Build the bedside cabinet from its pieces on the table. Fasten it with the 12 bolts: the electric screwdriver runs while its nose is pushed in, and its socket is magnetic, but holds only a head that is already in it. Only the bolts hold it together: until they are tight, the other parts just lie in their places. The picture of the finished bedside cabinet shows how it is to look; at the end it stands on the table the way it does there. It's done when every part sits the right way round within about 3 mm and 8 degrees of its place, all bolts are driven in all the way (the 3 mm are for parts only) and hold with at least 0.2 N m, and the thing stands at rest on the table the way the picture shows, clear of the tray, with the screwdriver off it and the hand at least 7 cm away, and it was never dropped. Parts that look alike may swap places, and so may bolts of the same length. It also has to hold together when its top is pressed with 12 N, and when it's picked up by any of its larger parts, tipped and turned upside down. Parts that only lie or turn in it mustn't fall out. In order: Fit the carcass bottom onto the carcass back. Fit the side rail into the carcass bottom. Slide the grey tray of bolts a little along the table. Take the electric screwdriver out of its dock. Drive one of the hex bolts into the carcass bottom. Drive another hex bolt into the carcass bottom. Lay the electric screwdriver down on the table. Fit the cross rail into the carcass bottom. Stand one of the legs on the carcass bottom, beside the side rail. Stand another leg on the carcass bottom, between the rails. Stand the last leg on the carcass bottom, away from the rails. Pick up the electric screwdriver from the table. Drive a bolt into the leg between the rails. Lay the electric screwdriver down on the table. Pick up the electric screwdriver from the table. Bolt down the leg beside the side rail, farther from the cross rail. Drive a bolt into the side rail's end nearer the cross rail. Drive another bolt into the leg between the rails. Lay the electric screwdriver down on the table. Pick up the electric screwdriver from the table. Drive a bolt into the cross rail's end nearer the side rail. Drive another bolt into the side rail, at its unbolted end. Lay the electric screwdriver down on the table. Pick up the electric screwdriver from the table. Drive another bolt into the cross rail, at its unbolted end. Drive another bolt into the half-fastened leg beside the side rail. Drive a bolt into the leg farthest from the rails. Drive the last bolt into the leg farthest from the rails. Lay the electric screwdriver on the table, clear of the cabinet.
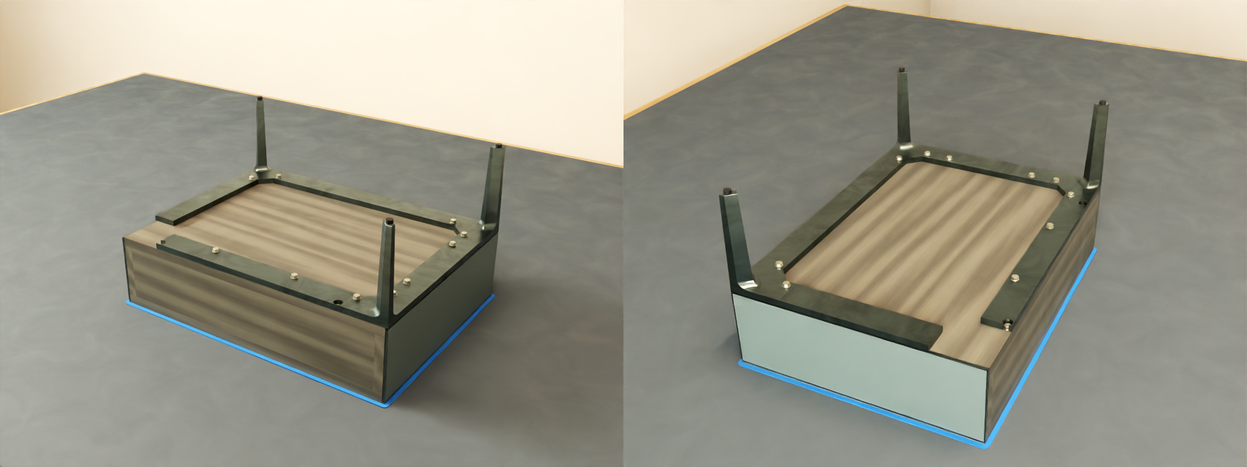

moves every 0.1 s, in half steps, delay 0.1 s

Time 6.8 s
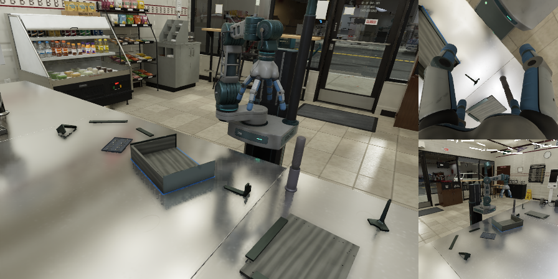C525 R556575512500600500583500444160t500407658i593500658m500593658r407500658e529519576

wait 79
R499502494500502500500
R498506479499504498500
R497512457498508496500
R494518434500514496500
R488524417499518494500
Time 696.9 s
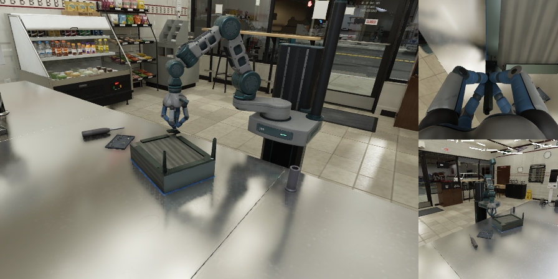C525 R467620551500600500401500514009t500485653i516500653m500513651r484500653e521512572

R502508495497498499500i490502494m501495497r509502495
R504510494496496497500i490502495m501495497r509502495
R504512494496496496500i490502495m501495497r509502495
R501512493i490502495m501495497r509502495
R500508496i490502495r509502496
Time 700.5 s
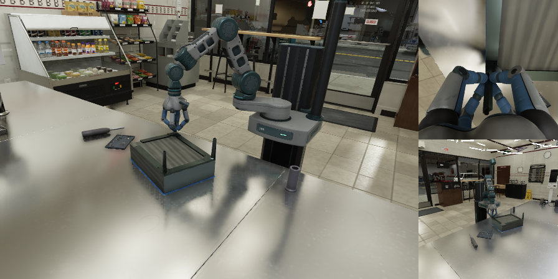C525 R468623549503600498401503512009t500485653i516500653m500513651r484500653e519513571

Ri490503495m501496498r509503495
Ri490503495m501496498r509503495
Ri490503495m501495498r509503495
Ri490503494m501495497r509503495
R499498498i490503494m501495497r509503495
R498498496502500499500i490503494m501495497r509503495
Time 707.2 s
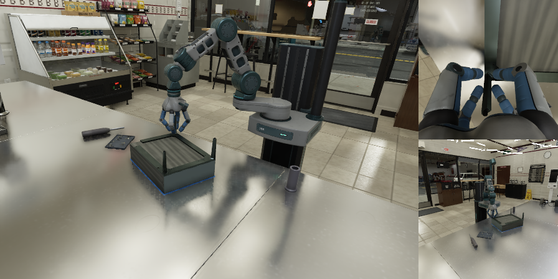C525 R467624549503600499401503512045t500467656i532500655m500530655r465500656e518514570

Ri507500502m500508503r496500502
Rt500497501m500505501
R500496500t500489500i512500500m500513500r488500500
R500490500t500484500i516500500m500517500r484500500
R499482498500510500500t500492500i509500500m500509500r491500500
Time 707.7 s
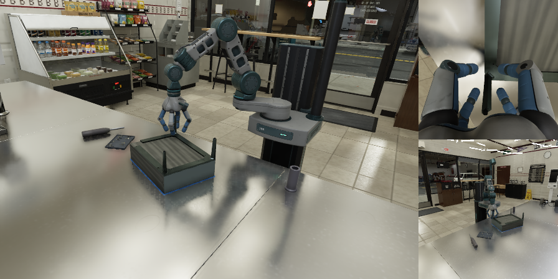C525 R467623549503600499401503512075t500452657i546500657m500547657r453500657e518513570

R499476498500530500500t500488500i513500500m500513500r487500500
R502476499500554500500r491500500
R502476499500574500500e514492506
R502480499500586500500
R501484502499592498500
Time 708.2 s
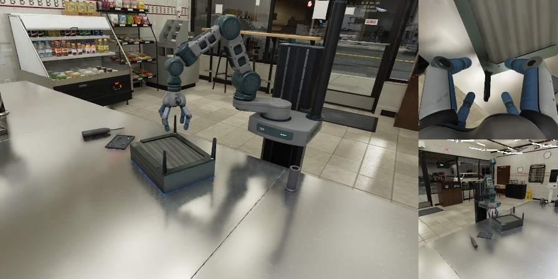C525 R467617548502600498416503554099t500441658i558500657m500559657r441500657e521511571

R502488499499588498500
R500492500500574500500
R501494502501552502500
R501498502500526500500
R500500500
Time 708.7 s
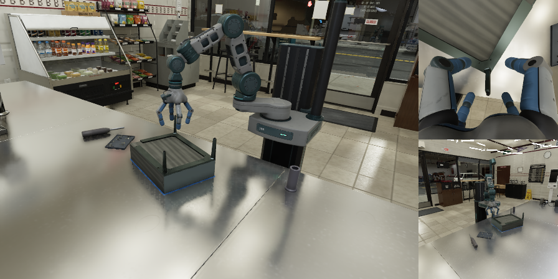C525 R467615549500600497466503594099t500441657i559500657m500559657r441500657e525510570

hold
hold
hold
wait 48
R500494500
R502484499
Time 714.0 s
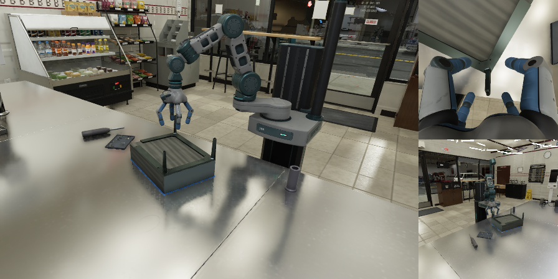C525 R467615549500600497467503594099t500441657i559500657m500559657r441500657e525510570

R502470499
R502454499
R504440496500498500500
R506428486500496500500
R513432471500492500500
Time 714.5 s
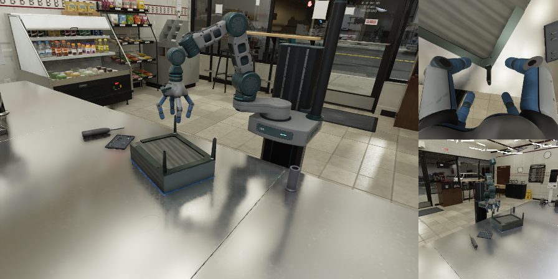C525 R468603548500600496466503594099t500441657i559500657m500559657r441500657e531507571

R520444459502488499500
R524464446502486499500
R527484433500484500500
R529504428499482498500
R529522428499482498500
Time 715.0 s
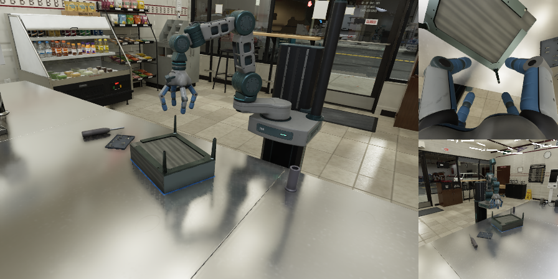C525 R473593536500600497456503590099t500441657i559500657m500559657r441500657e536506567

R527538429500484500500e488506470
R526552431500484500500
R525560438500484500500
R525566443498486501500
R523564453498488501500
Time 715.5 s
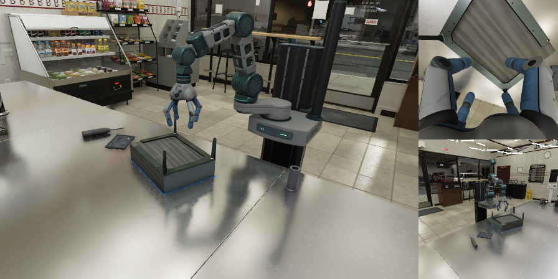C525 R481605516501600497442503581099t500441657i559500657m500559657r441500657e532508555

R519556466498492501500
R512542479500494500500
R507528487500496500500
R503514492
hold
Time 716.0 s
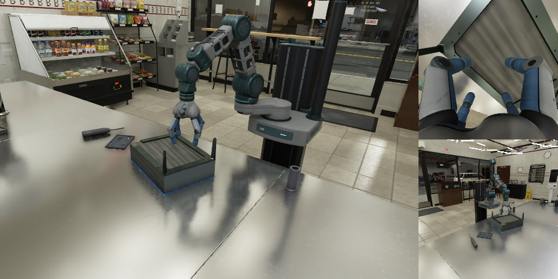C525 R484617509501600497437503577099t500441657i559500657m500559657r441500657e528511549

hold
hold
hold
B498500500
B489500500
B474500500
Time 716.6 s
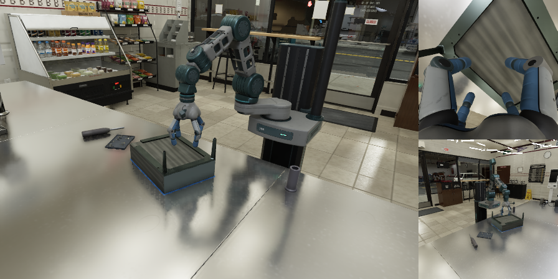C525 R484618509501600497437503577099t500441657i559500657m500559657r441500657e529511549

B462500500
B457500500
B462500500
B474500500
B489500501
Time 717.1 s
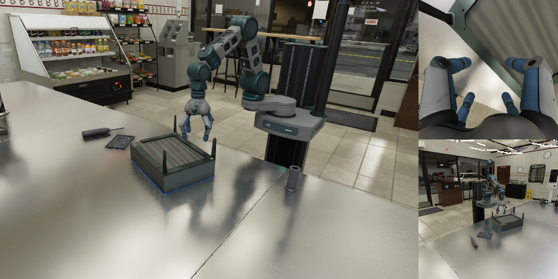C525 R495617524501600497437503577099t500441657i559500657m500559657r441500657e539511565

R501502493500498500500 B496500506
R507502487500496500500 B493500515
R519500479500494500500 B487500525
R527498473500492500500 B483499535
R529500468500492500500 B479499543
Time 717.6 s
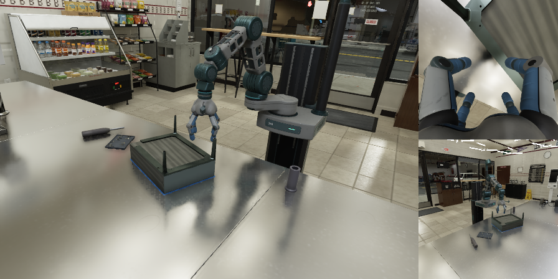C525 R504618522501600497432503573099t500441657i559500657m500559657r441500657e545511566

R530500470500492500500 B475499550
R527498478500494500500 B470498556
R525498479500494500500 B467498564
R526500480500494500500 B465498568
R522500487500494500500 B462497571
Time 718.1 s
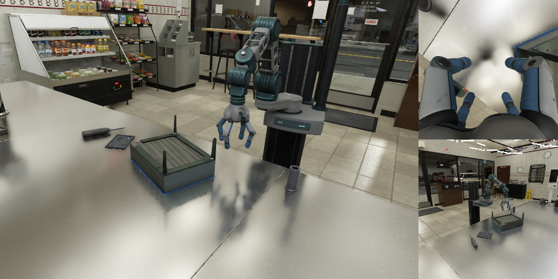C525 R543617508502600498413503549099t500441657i559500657m500559657r441500657e571511562

R520500490 B460497576
R519498493498496501500 B459497577
R513500494 B459497578
R508500498500498500500 B459497579
B460497578
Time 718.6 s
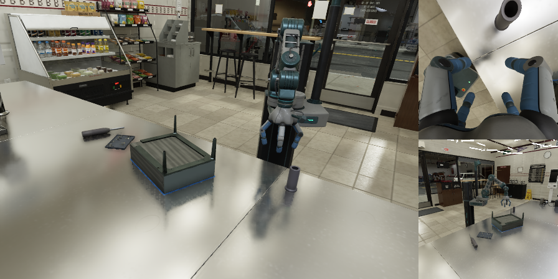C525 R586618510502600498402503521099t500441657i559500657m500559657r441500657e593511569

R498500501 B461497575
R491500500 B462497571
R485500501500502500500 B464497567
R480500501500504500500 B467498562
R477500498500506500500 B471498555
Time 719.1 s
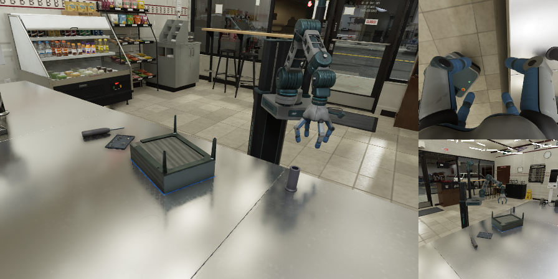C525 R626618527503600499401503490099t500441657i559500657m500559657r441500657e616511588

R471500496500506500500 B475498548
R471500496500506500500 B479499541
R467500496500506500500 B483499531
R462500495502508499500 B487499524
R462500495502508499500 B492499516
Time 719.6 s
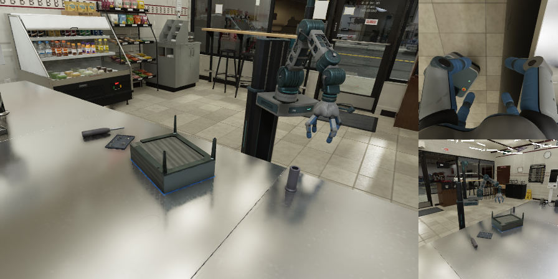C525 R636617540503600499402503480099t500441657i559500657m500559657r441500657e621511598

R463502494500508500500 B496499507
R463502494500506500500 B491499502
R470500497500506500500 B477499501
R481496503 B462499499
R484496504 B452500495
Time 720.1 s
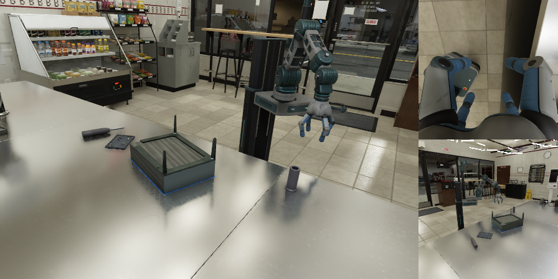C525 R628618547503600500401503483099t500441657i559500657m500559657r441500657e614511608

R487500500500502500500 B448500494
R491500500 B451500496
R500500500 B460500497
R504500498 B474500497
R503502496500500500500 B489500496
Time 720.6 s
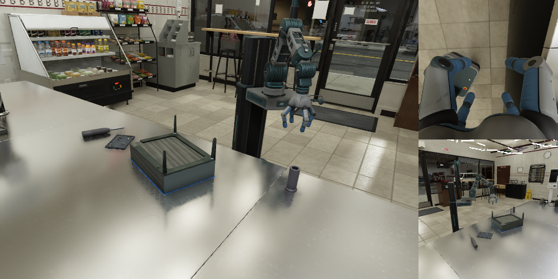C525 R615617570503600499401503485099t500441657i559500657m500559657r441500657e603511629

B498500495
R499502498 B501500493
R494500501500502500500 B501500489
R487500500500504500500 B500500484
R479500499500504500500 B500500478
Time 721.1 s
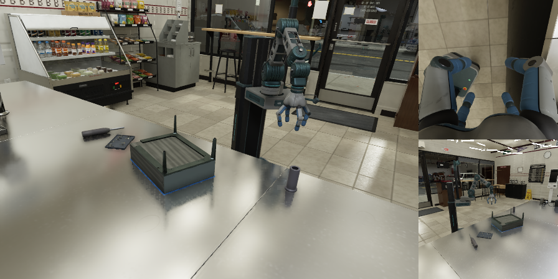C525 R610618570503600499401503488099t500441657i559500657m500559657r441500657e601511629

R476498501500504500500 B500500472
R475500499500506500500 B500500466
R476500501 B500500462
R476500501500504500500 B500500457
R477500503500504500500 B500500453
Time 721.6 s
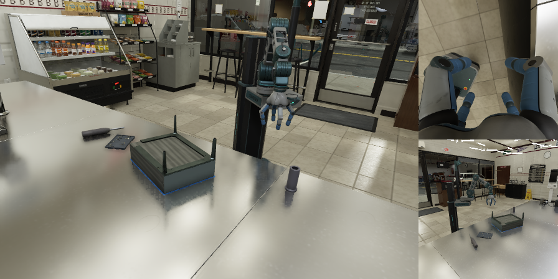C525 R588618571503600499400503504099t500441657i559500657m500559657r441500657e589511631

R479500504500506500500e482502504 B500500448
R482500504 B500500444
R480500505500504500500 B500500440
R482500504500504500500 B500500437
R485500505500504500500 B500500434
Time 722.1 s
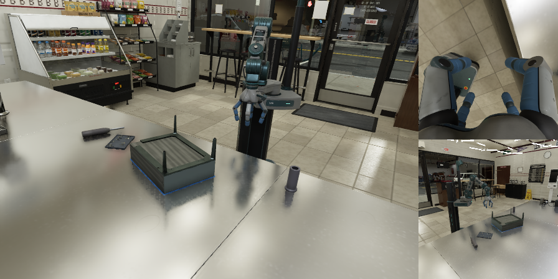C525 R554618579502600498404503528099t500441657i559500657m500559657r441500657e569511637

R486498507 B499500430
R486498507500502500500 B499500427
R487500509500504500500 B500500424
R488500508 B500500422
R492500506500502500500 B500500420
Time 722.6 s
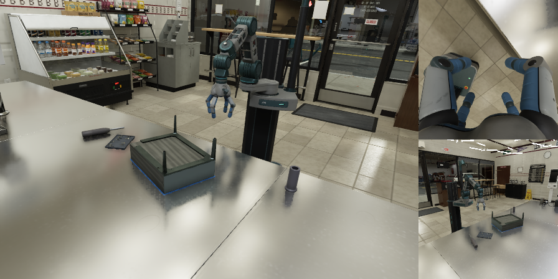C525 R517618600502600498417503556099t500441657i559500657m500559657r441500657e549511651

R492498506498502501500 B500500418
R494500505 B499500417
R496500506500502500500 B499500416
R498500505 B500500415
R497500504 B500500414
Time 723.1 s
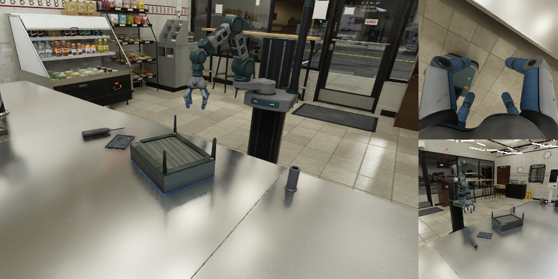C525 R486618635501600497440503580099t500441657i559500657m500559657r441500657e533511672

R497500504 B500500414
B500500415
B499500415
R501500497 B499500416
R501500497 B500500417
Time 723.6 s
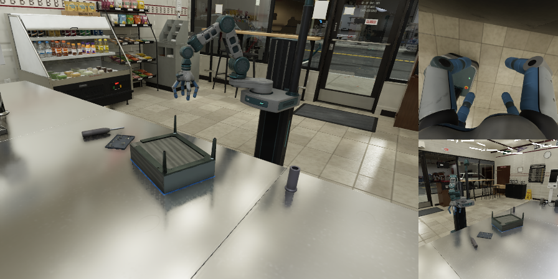C525 R468618677500600497469503595099t500441657i559500657m500559657r441500657e525511697

R500500496 B500500419
R501500493 B500500421
R503498492500498500500 B500500423
R500500491 B500500425
R499500489500498500500 B499500428
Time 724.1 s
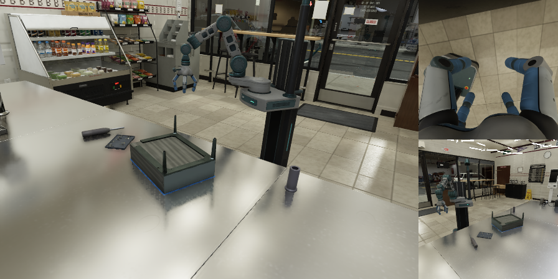C525 R465618723499600497501503600099t500441657i559500657m500559657r441500657e525511726

R499500489500498500500 B499500431
R498500487500496500500 B500500434
R497500486 B500500438
R496500484500496500500 B500500443
R496498482 B500500447
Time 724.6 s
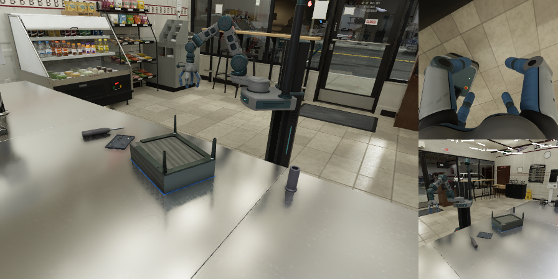C525 R471618755498600497524503597099t500441657i559500657m500559657r441500657e530511743

R494500483500496500500 B500500450
R494500483500496500500 B500500454
R494500483500496500500 B500500459
R491500482500496500500 B500500464
R490500480500496500500 B500500469
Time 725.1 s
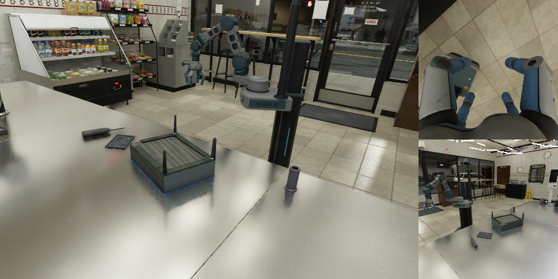C525 R478618772498600497537503593099t500441657i559500657m500559657r441500657e535511752

R490500480500496500500 B500500474
R490500480500496500500 B500500479
R489500479500496500500 B500500484
R489500479500496500500 B500500489
R489500479500494500500 B500499494
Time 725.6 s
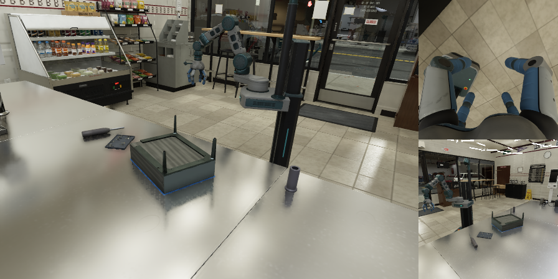C525 R482618779498600498542503591099t500441657i559500657m500559657r441500657e537511756

R490500480500494500500
R491500482500496500500
R494498487
R496498493500498500500
R498500496
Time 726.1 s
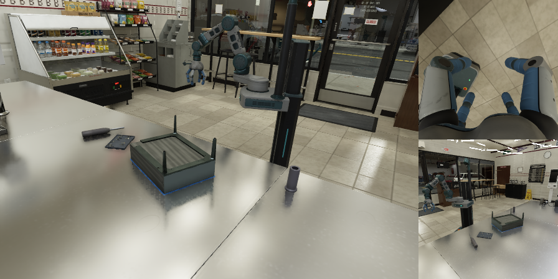C525 R480617775498600498539503592099t500441657i559500657m500559657r441500657e536511754

hold
hold
hold
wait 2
B500500500
B503500500
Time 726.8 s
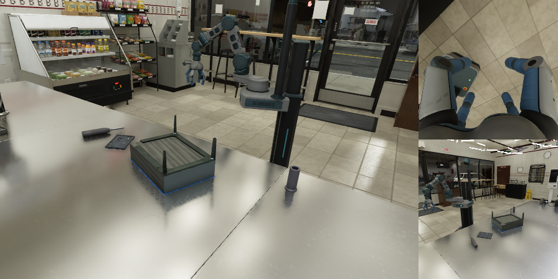C525 R480618775498600498539503592099t500441657i559500657m500559657r441500657e536511754

R499500498 B515500502
R496502496 B530500505
R489504492500498500500 B543501511
R490502485500496500500 B549501513
R494498487 B548501511
